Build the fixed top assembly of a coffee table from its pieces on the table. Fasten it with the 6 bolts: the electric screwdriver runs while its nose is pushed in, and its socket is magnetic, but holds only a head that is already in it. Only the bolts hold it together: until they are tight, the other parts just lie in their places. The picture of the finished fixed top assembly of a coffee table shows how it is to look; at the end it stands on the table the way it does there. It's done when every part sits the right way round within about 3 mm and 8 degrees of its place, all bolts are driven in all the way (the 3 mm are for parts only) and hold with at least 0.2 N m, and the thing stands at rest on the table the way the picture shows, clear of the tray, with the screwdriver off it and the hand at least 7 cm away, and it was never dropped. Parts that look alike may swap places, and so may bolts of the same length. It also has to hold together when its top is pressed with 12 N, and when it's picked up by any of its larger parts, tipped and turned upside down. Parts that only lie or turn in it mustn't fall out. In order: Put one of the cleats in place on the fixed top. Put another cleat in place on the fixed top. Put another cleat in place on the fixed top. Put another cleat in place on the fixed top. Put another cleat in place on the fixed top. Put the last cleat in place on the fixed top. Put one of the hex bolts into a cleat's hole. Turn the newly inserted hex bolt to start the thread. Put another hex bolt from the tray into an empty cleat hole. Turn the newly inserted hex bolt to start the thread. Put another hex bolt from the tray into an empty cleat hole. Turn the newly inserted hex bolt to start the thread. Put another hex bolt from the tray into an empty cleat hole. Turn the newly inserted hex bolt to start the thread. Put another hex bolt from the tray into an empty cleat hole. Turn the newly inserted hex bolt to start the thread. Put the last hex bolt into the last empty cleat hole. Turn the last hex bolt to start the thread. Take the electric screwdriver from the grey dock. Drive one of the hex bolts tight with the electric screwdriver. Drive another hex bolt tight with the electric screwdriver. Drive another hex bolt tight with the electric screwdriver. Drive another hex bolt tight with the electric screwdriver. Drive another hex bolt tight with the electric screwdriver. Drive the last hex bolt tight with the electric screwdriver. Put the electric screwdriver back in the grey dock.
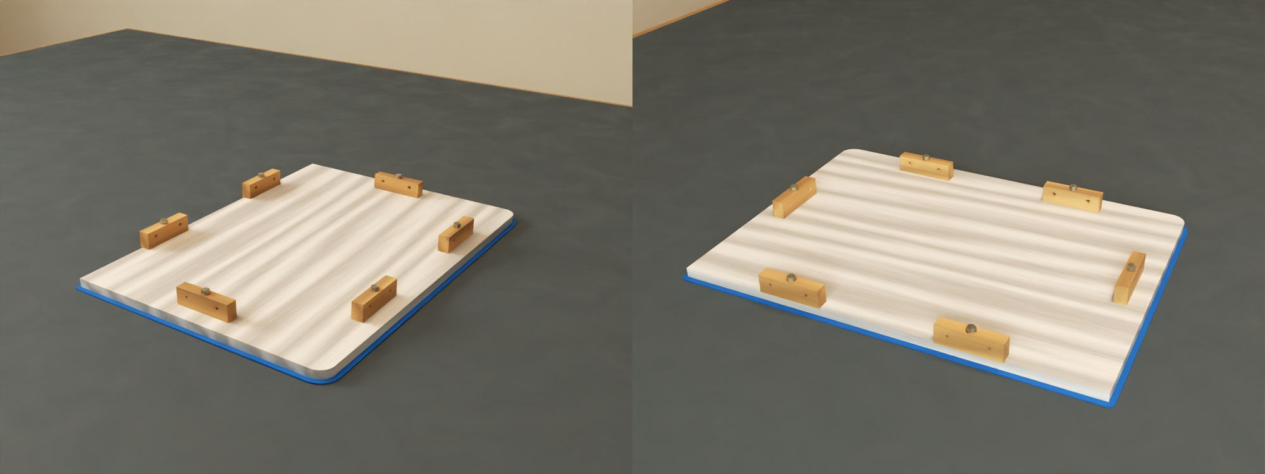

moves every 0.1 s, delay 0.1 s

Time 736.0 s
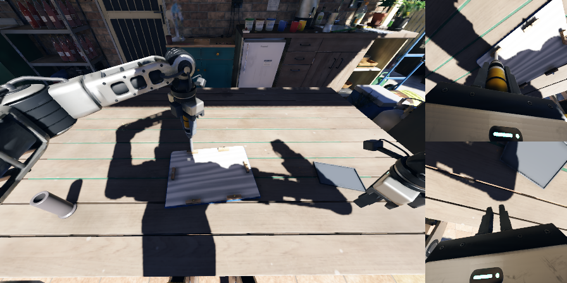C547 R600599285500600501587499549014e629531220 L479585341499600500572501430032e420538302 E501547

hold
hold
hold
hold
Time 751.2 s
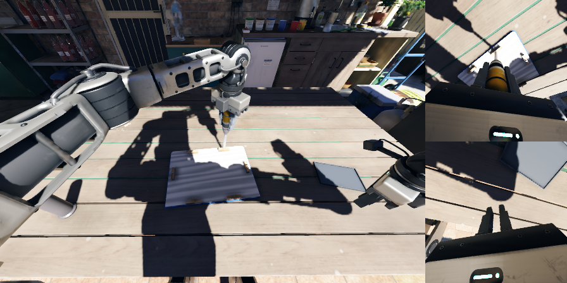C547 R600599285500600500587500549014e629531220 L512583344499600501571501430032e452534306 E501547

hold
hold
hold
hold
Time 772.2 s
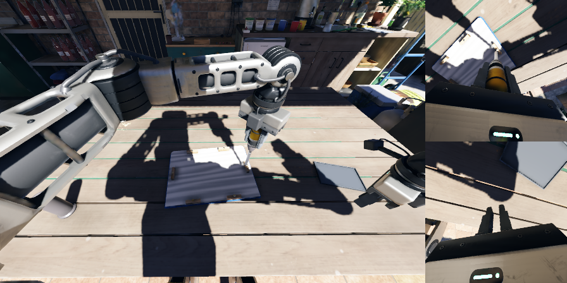C547 R600598285500600500587500549014e629531220 L532581322499600500572501430032e463528304 E501547

L503502501
L500502500
L500502500
L500502501
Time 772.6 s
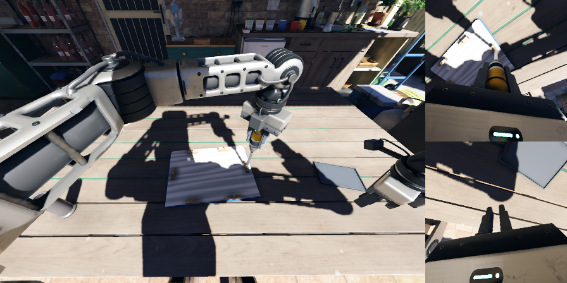C547 R600598285500600500587500549014e629531220 L532582323499600500572501430032e463529304 E501547

L500502501
hold
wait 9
L499503500
L499504501
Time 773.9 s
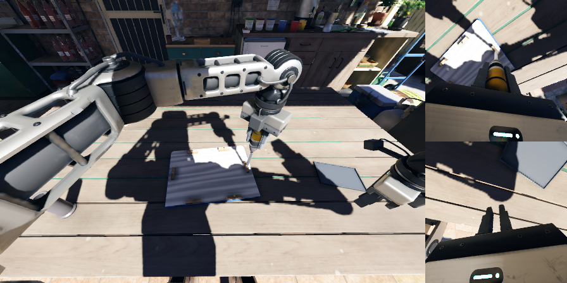C547 R600598285500600500587499549014e629531220 L532582323499600500572501430032e463529304 E501547

L499505501
hold
L500504500
L500504500
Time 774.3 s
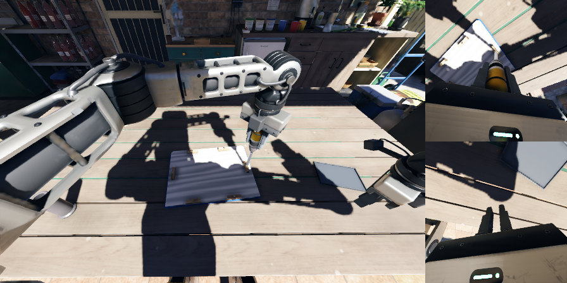C547 R600598285500600500587499549014e629531220 L532582323499600501572501430032e463529304 E501547

L499505499
L498505500
hold
hold
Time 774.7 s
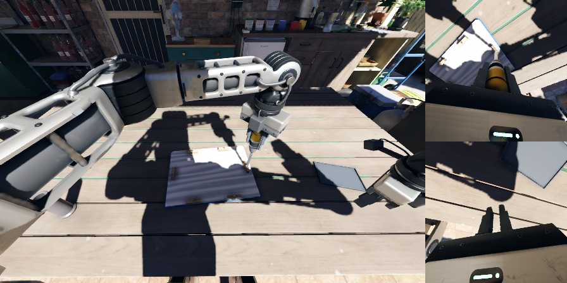C547 R600598285500600500587499549014e629531220 L532583323498600501572502430032e464529304 E501547

L500505499
hold
hold
L499505502
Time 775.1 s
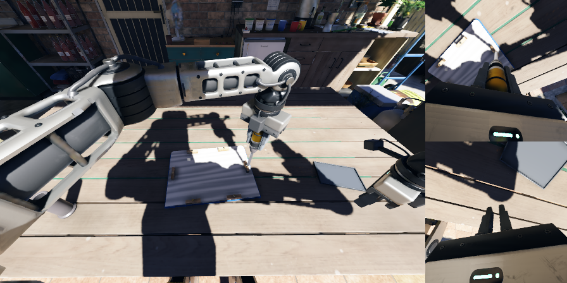C547 R600598285500600501587499549014e629531220 L532583323499600499571500430032e463530304 E501547

hold
hold
hold
L496505500499499502500
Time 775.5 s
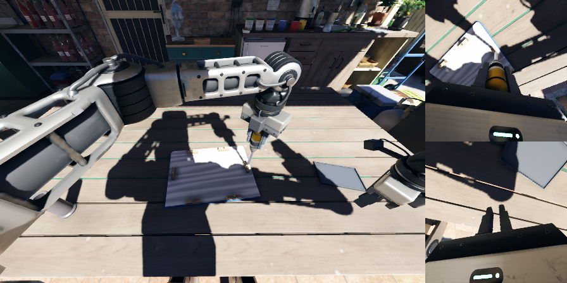C547 R600598285500600501587499549014e629531220 L533583323500600500571500430032e463530304 E501547

hold
hold
hold
hold
